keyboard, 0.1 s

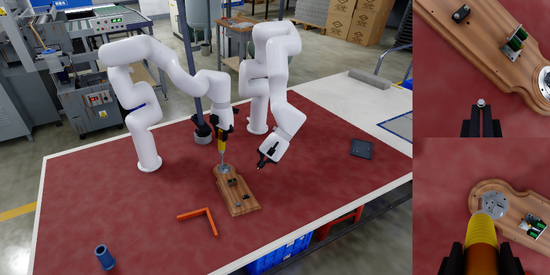R 31 651 886, -1 100 -1, 71 0 -70, 34. L 205 773 814, -59 75 -30, -76 -38 52, 2. Camera 858, -3 60 80, 100 6 0

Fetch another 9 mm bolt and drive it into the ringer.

R> x13 L> a10 r1 s1 k2 e3 l1 x2
